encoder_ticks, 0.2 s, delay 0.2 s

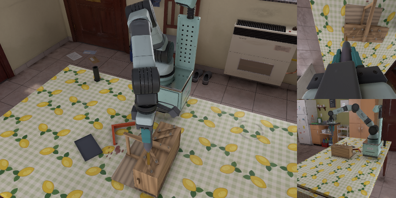R joints -2 38 29 72 -18 74 105, 533 145 1133, -1 0 -100, -97 -26 1, 32. Camera 1009 379 1735, -69 -33 -64, -42 91 -2
2030,2477,2373,2870,1848,2896,3239,32

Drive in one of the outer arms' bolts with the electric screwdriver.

2014,2479,2372,2863,1848,2897,3252,18
